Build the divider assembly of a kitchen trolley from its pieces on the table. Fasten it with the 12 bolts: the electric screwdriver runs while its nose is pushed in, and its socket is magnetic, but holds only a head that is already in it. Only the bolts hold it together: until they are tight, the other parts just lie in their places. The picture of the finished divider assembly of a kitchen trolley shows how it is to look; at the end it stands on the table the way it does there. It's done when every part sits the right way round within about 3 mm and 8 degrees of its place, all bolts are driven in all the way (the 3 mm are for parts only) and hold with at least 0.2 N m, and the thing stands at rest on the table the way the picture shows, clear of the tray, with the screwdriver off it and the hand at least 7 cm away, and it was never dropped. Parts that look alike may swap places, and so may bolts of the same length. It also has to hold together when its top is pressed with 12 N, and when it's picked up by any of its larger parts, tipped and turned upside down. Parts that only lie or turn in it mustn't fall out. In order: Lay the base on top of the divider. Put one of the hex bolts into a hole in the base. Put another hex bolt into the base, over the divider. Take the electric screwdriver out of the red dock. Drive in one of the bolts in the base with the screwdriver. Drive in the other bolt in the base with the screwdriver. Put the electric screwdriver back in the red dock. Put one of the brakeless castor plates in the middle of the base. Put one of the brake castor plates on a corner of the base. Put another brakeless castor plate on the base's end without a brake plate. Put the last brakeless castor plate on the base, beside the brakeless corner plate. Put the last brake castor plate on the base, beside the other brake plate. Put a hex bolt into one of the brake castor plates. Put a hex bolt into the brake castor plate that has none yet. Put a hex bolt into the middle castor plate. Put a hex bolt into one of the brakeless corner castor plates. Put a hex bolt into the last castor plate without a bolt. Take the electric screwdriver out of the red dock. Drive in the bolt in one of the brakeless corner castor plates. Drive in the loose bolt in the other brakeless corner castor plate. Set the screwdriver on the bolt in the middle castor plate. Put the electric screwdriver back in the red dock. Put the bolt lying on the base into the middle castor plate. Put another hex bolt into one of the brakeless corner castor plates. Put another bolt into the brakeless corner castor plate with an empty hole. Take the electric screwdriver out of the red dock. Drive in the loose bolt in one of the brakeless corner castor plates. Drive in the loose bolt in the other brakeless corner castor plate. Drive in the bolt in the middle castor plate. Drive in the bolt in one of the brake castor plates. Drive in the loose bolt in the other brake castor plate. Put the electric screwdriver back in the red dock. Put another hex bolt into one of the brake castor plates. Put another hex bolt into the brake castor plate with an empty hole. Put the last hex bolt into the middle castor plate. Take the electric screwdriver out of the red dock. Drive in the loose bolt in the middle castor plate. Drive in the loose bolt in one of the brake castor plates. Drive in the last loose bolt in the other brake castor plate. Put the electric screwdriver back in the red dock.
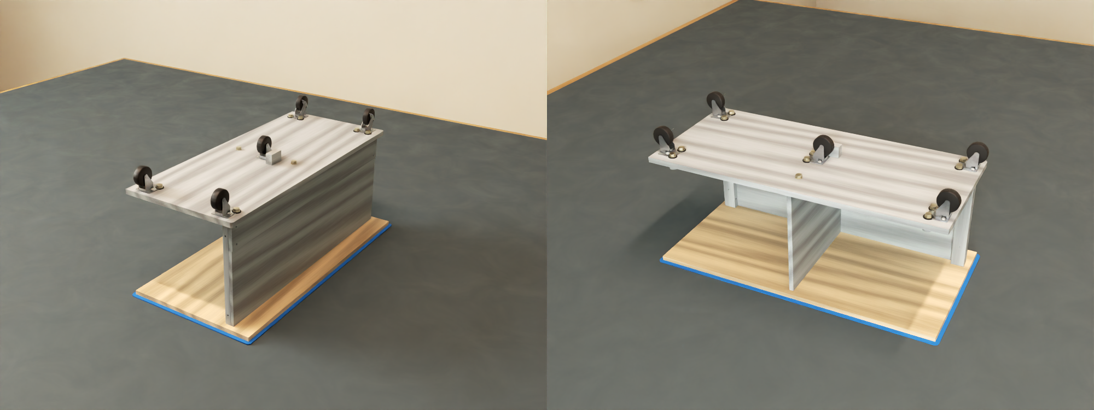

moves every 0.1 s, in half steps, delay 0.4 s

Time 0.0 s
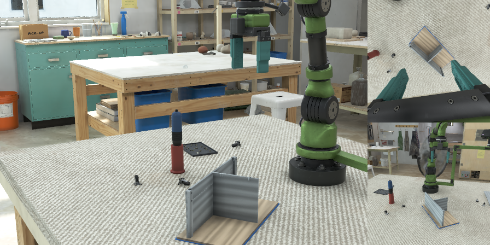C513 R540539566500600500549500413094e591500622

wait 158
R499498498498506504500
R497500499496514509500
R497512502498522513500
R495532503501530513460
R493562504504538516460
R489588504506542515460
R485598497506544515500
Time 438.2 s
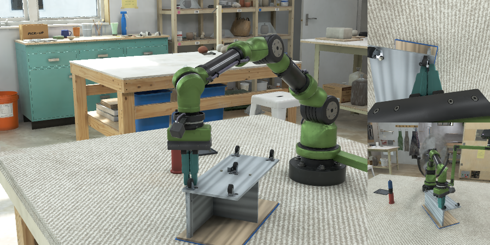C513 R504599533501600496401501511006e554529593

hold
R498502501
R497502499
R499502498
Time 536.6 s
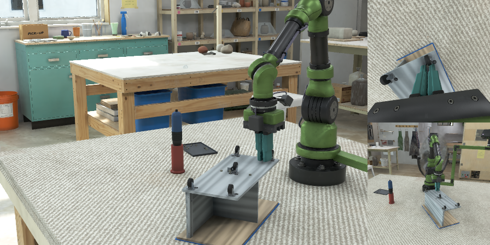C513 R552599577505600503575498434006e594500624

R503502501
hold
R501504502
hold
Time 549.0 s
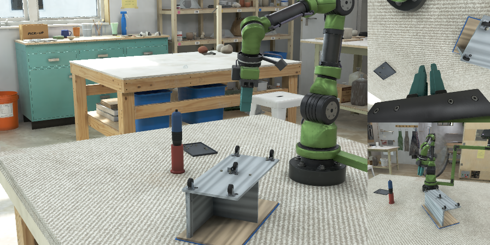C513 R543574619494598519491519402012e613501644

R476522603530556515500
R476522603528554516500
R475524602525550516500
R473528598525546516500
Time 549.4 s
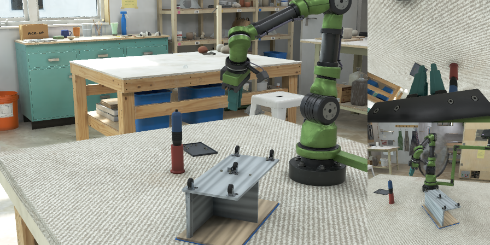C513 R537577641499591541446533423012e610500639

R472532597522544515500
R470536593519544517500
R469540587515542519500
R466546582513540518500
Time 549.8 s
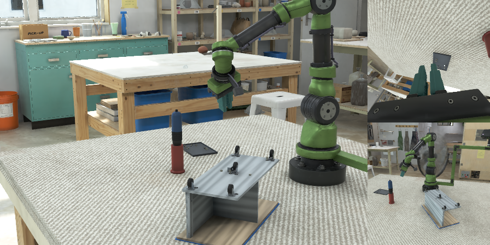C513 R532582664509582557417538458012e598499634

R464552578510540517500
R459558574507538517500
R456564569505536518500
R456568564502536520500
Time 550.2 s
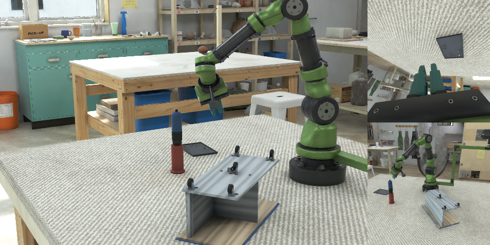C513 R526590684520576562405530493012e579502631

R455570558500534521500
R454570549500532521500
R457566541499528519500
R463558533497524515500
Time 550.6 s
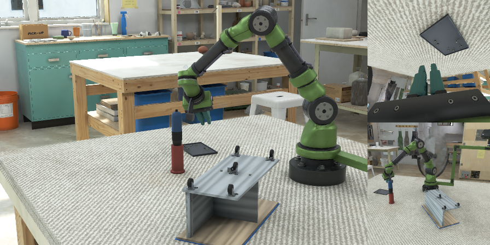C513 R518603700529576559404518524012e558512634

R469548527496518514500
R477538520497514511500
R483526514498510508500
hold
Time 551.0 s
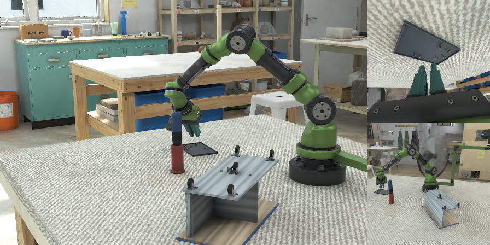C513 R509617711531580551412505546012e543526642

R497504502
R499502498
hold
hold
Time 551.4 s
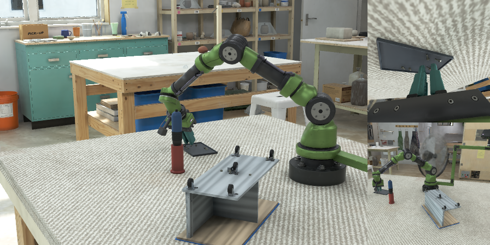C513 R504624715531583547417500555012e538533648

hold
hold
hold
hold
hold
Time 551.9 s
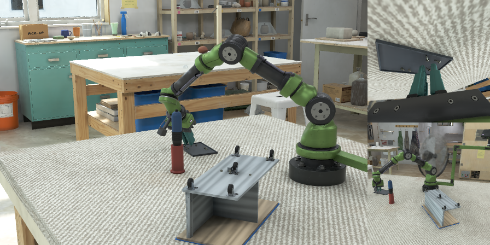C513 R504624715530583547416500555012e538534648

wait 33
R500506500
R500512500500502500500
R500514500
R500514500
R500512500
R500508500
hold
R500502500500500500488
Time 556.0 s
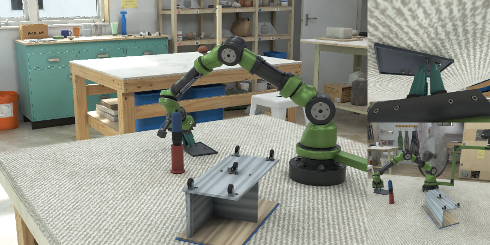C513 R504627715531583546417500556012e537535648

hold
hold
hold
hold
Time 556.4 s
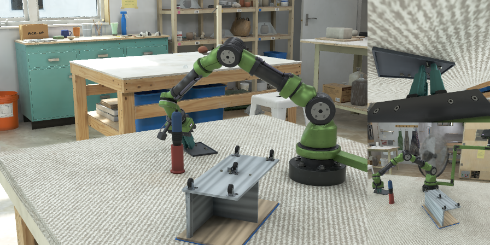C513 R504628715531583546417500556012e537536648

hold
hold
hold
hold
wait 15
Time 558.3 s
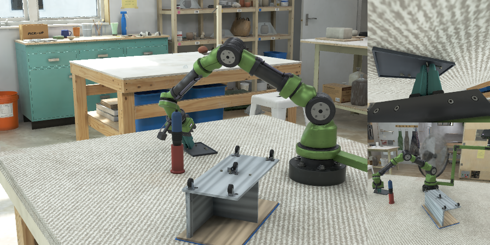C513 R504628715531583546417500556006e537536648

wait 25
R500498500
R500496500
R498490501
R499484498
R507472489494498501500
R518458478487494505500
R526440469482490508500
R533428461477488508500
